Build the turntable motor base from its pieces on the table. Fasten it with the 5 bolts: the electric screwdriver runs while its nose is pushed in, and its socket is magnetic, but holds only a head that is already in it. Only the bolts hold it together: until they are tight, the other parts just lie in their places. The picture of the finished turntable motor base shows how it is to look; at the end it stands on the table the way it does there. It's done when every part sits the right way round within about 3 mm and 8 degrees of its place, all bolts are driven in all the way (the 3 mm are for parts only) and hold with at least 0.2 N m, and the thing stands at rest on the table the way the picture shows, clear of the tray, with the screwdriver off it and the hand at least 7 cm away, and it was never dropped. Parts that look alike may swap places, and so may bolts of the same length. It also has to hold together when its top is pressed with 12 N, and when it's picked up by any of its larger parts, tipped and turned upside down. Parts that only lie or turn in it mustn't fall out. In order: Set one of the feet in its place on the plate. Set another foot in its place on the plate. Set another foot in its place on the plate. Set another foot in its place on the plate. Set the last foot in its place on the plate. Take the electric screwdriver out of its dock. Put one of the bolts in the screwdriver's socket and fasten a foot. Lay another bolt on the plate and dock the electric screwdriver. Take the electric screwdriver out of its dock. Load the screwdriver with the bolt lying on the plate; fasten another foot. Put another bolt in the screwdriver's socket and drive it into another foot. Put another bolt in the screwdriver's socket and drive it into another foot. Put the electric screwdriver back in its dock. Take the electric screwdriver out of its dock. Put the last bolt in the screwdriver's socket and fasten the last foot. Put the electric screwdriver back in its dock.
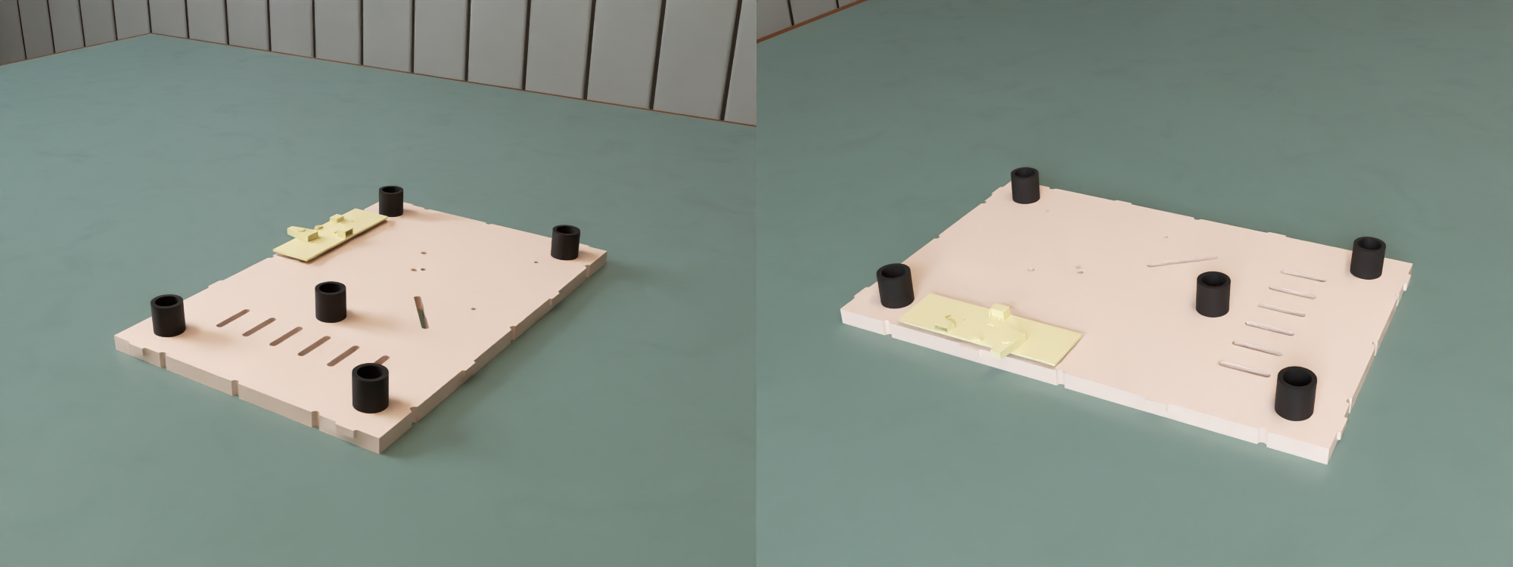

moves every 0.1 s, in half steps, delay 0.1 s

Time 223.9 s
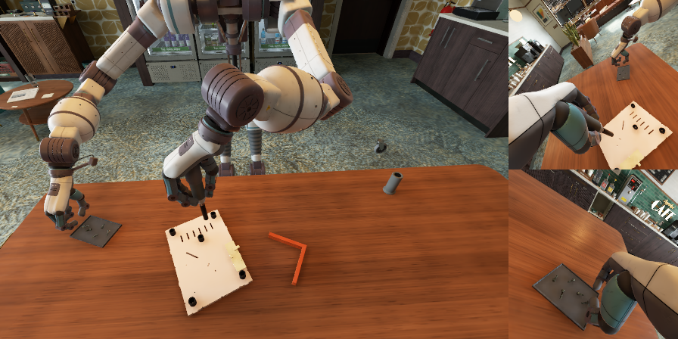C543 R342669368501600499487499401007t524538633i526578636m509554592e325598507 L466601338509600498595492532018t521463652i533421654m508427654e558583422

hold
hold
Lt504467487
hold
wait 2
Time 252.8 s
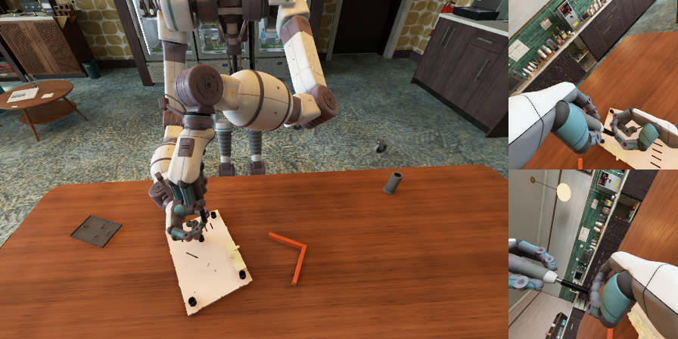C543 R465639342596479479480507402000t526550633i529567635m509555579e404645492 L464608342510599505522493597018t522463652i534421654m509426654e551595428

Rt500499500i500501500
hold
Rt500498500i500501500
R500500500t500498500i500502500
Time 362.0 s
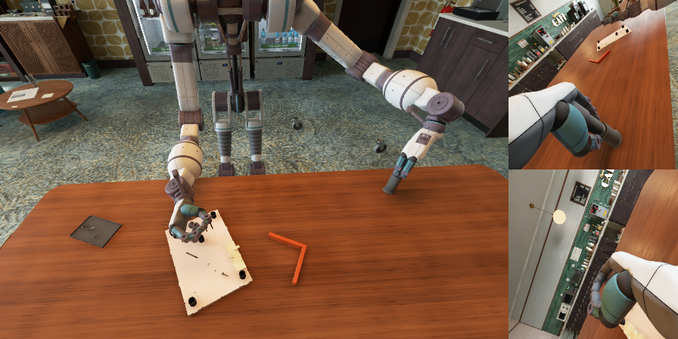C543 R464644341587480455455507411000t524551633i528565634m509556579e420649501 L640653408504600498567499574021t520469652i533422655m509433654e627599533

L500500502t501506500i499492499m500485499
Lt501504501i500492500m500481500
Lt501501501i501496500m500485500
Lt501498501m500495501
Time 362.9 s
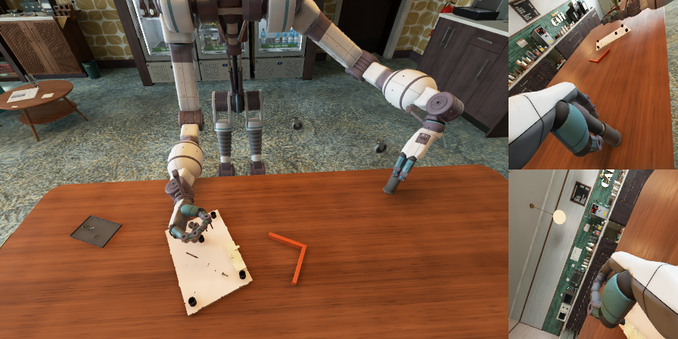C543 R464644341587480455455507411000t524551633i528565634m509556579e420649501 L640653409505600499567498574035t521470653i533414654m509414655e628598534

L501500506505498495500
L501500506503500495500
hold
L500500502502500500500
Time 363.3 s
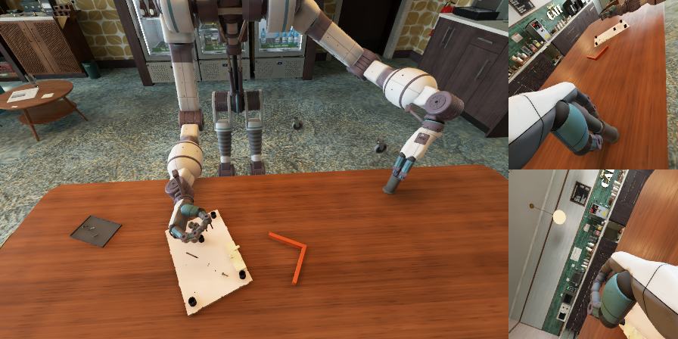C543 R464644341587480455455507411000t524551633i528565634m509556579e420649501 L640653410508600502566493575035t521470653i533414654m509414655e629597534

hold
Li500501500
hold
Li500502500
hold
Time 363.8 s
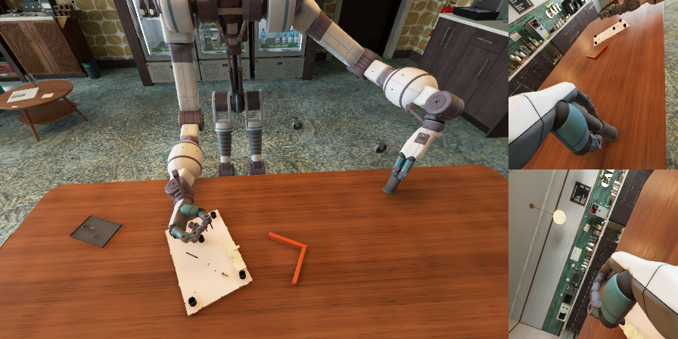C543 R463644341587480455455507411000t524551633i528565634m509556579e420649501 L640653411508600503566492574035t521470653i533414655m509414655e629597534

L500504500
L500508498
L500510498
L500510498
L500506500i501501500
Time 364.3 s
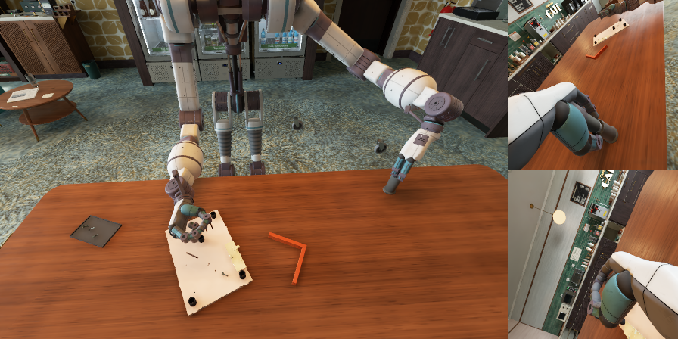C543 R463644341587480455455507411000t524551633i528565634m509556579e420649501 L640654410508600503566492574034t521470653i533415655m509414655e629597533

hold
L502502500i500499500
L502498500i499501500m500501500
L502496500i499504500m500505500
Li500505500
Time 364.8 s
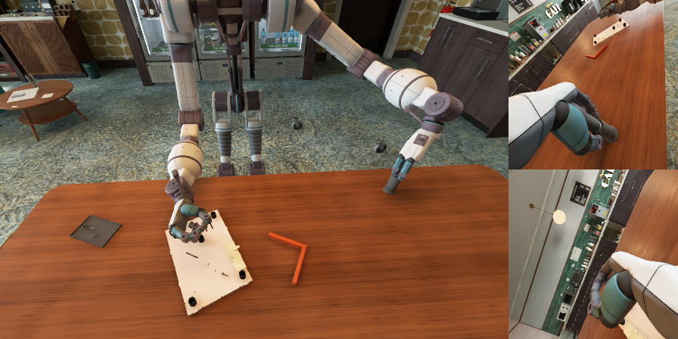C543 R463644341587480455455507411000t524551633i528565634m509556579e420649501 L640654410508600503566492574034t521470653i534415655m509415655e629597533

Li500500499m500505500
Li500499500m500505500
Lm500506500
Lt501490498i499507499m500504498
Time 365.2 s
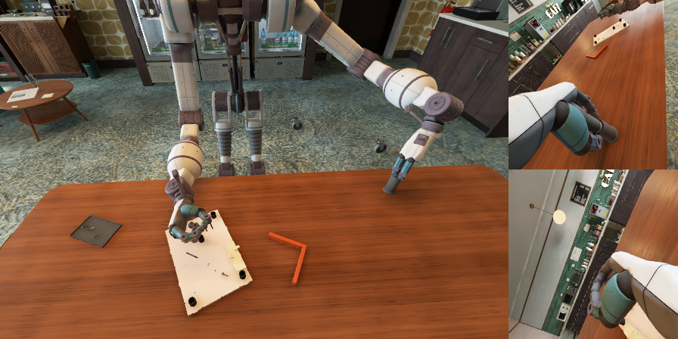C543 R463644341587480455455507411000t524551633i528565634m509556579e420649501 L640653410508600503566492574032t521470653i534415655m509420655e629597533

L500500500t502476494i498514497m500510495
Lt504465488i498519494m499516492
Lt503471489i498519494m499517492
Lt503470489i497521493m499518492
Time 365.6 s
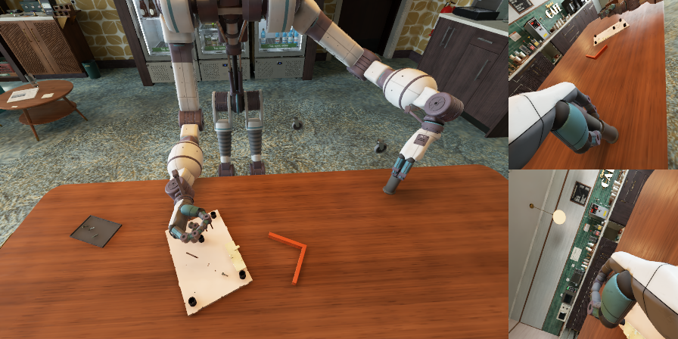C543 R464644341587480455455507411000t524551633i528565634m509556579e420649501 L640654410508600503566492574019t522461652i534418654m508423654e629597533

hold
hold
Lm500516493
hold
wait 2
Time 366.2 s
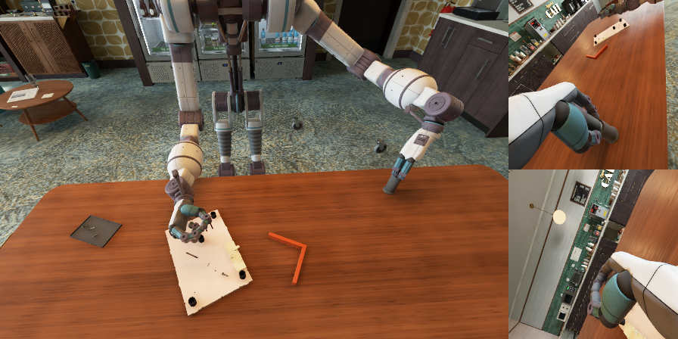C543 R464644340587480455455507411000t524551633i528565634m509556579e420649501 L640654410508600503566492574019t522461652i534419654m509424654e629597533

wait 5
L500496502
L500488502
L500476502
L500458502
L498438500t503470488m499515493
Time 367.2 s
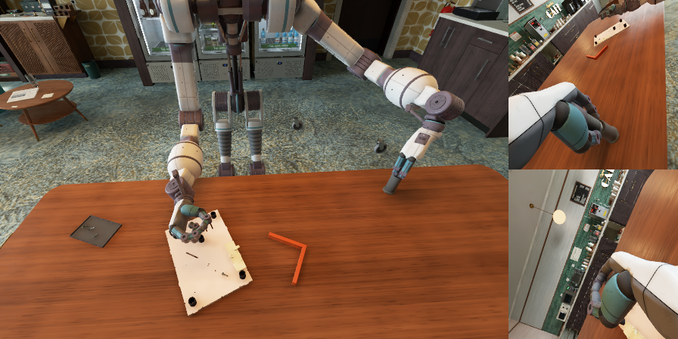C543 R464644340587480455455507411000t524551633i528565634m509556579e420649501 L640652410508600503566492575019t522461652i534419654m509424654e629596534

L498418500
L500402498
L498394500
L487398494500502500500
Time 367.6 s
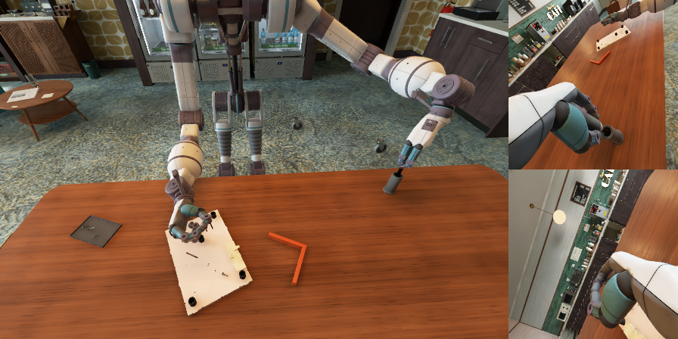C543 R464643341587480455455507411000t524551633i528565634m509556579e420649501 L640637410509600503566492575019t522461652i534419654m509424654e633591534

L461416483500504500500
L433440471502506500500
L412462462502508500500
L405474457500510502500
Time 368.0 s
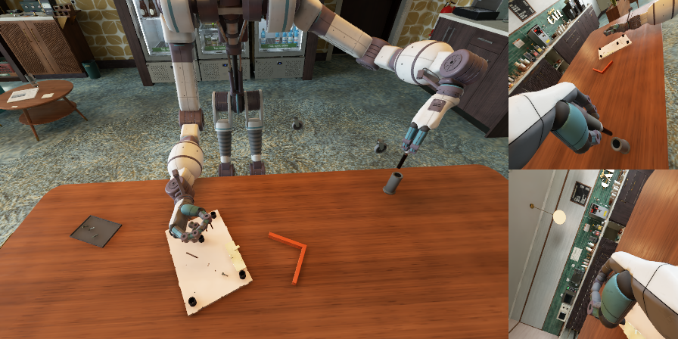C543 R464643341587480455455507411000t524551633i528565634m509556579e420649501 L633620408509600503568492573019t522461652i534419654m509424654e636584531

L401478456500510502500
L403480458498508502500
L401480458498508502500
L399482458498510502500
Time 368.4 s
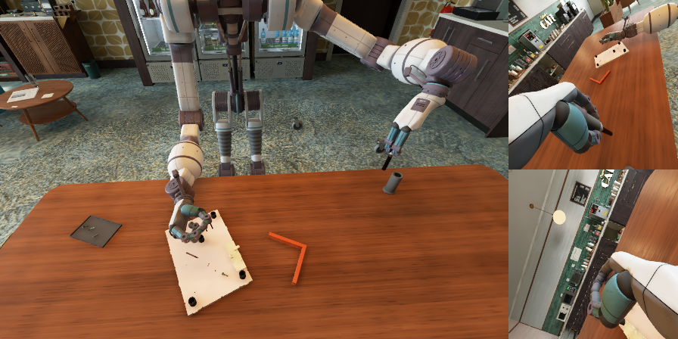C543 R464644340587480455455507411000t524551633i528565634m509556579e420649501 L613615399510600503573491568019t522461652i534419654m509424654e637583521

L399482456498510500500
L399482458500510500500
L401482460500508502500e469534428
L403480460498508502500i497521493
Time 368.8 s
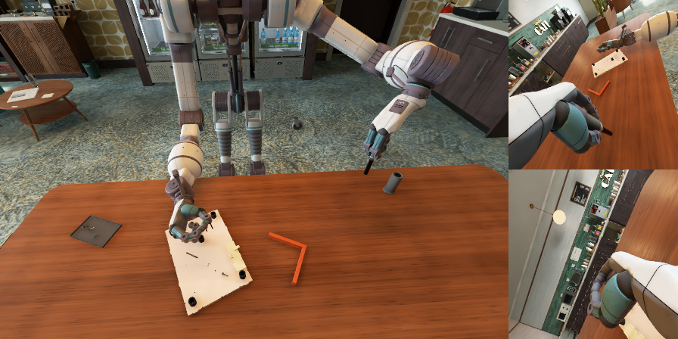C543 R464644341587480455455507411000t524551633i528565634m509556579e420649501 L593612391510599502577491563019t522461652i534419654m509424654e634586508

L403480458498510502500
L403478456498510502500
L401480456500510502500
L401480456500508500500
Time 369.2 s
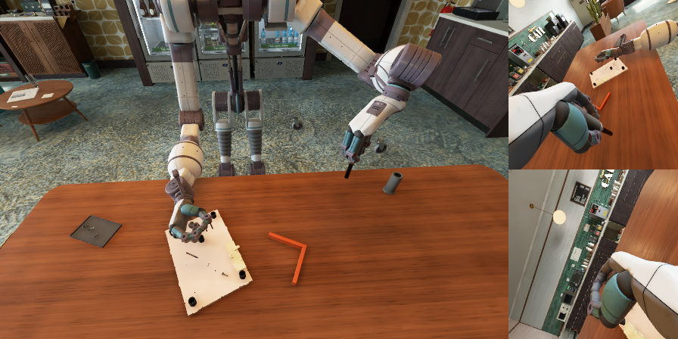C543 R464644341587480455455507411000t524551633i528565634m509556579e420649501 L571608382509600501581492558019t522461652i535419654m509424654e624593488

L401478458498508500500
L401478458498510500500
L401478460498510502500
L403480458500510500500
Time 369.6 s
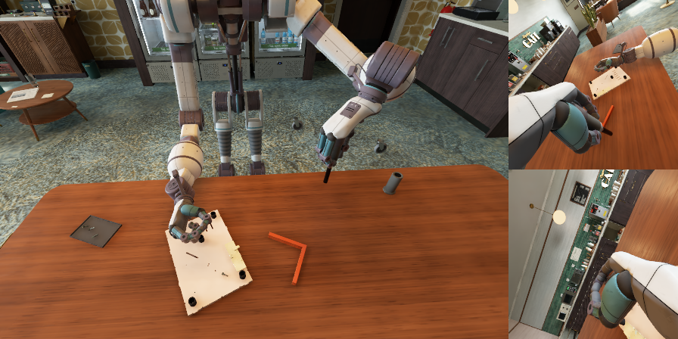C543 R464644340587480455455507411000t524551633i528565634m509556579e420649501 L553604374509600501584492553019t522461652i535419654m509424654e617595475

L403480458500508500500
L401480458500508500500e432506421
L401480458498510502500m499514494
L401480460498510502500
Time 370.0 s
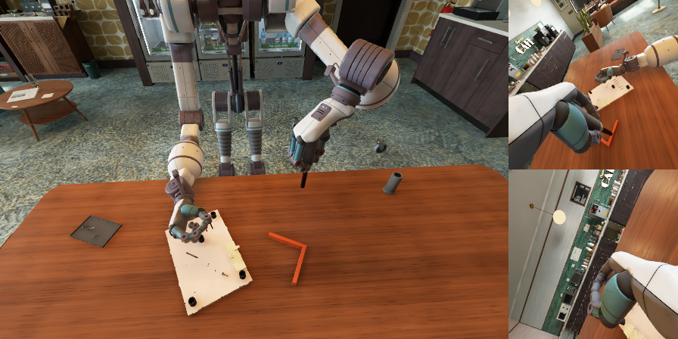C543 R464644340587480455455507411000t524551633i528565634m509556579e420649501 L531600365509600501588491547019t522461652i535419654m509424654e600597455

L401478458498508500500
L401480458498508500500
L401482458498510500500
L401484460500510500500
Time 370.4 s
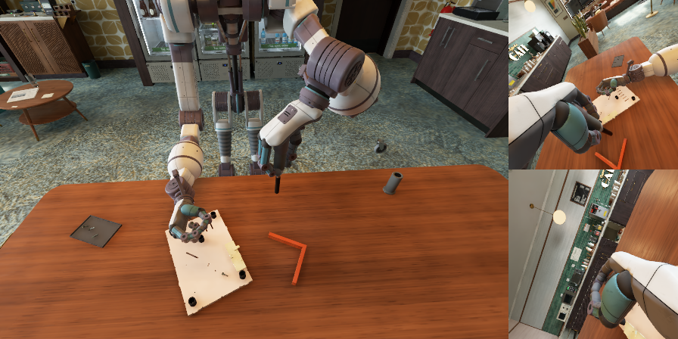C543 R464643341587480455455507411000t524551633i528565634m509556579e420649501 L513597357509600500590492542019t522461652i535419654m509424654e589595445

L403480460500510500500
L403480458498508500500
L401480458498508500500
L401488460498508502500
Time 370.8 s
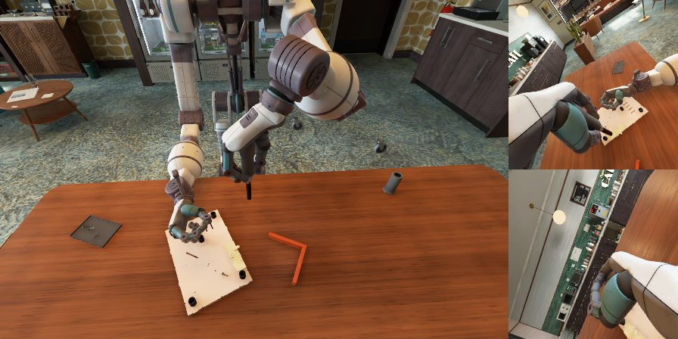C543 R464644340587480455455507411000t524551633i528565634m509556579e420649501 L491594348509600499593492535019t522461652i535419654m509424654e570590430

L405504461498508502500
L416522466
L433536473498502500500
L453534481
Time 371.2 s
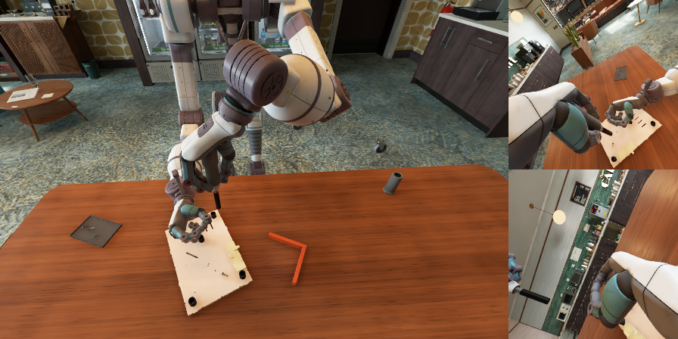C543 R463644341587480455455507411000t524551633i528565634m509556579e420649501 L474595341509600499595492531019t522461652i535419654m509424654e558587424

L472528488
L485516494i496521493
L493506497
L498500498
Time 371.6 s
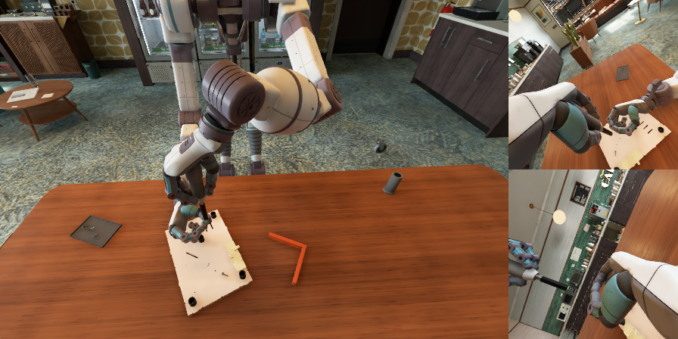C543 R463644340587480455455507411000t524551633i528565634m509556579e420649501 L467601338509600499595492531019t522461652i534419654m509424654e553588423

hold
hold
hold
hold
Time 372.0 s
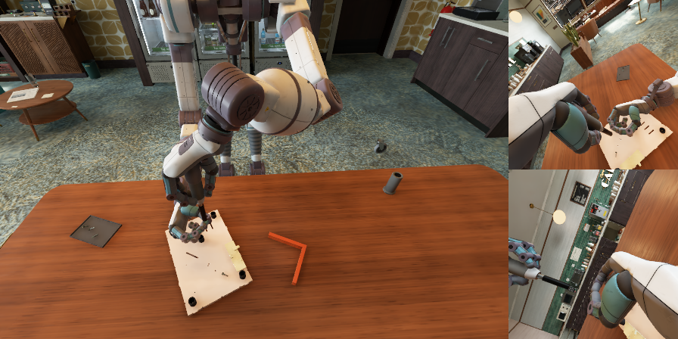C543 R464644341587480455455507411000t524551633i528565634m509556579e420649501 L466601338509600498595492531019t522461652i534419655m509425654e552588424

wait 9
Li497522492
Lm499513495
hold
hold
hold
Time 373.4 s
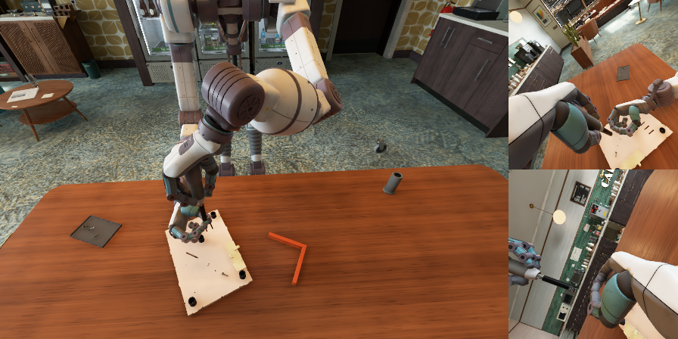C543 R464644341587480455455507411000t524551633i528565634m509556579e420649501 L466601338509600498595492531018t522461652i535419654m508425654e552588424

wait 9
Lt502470488
hold
Lm500512495
hold
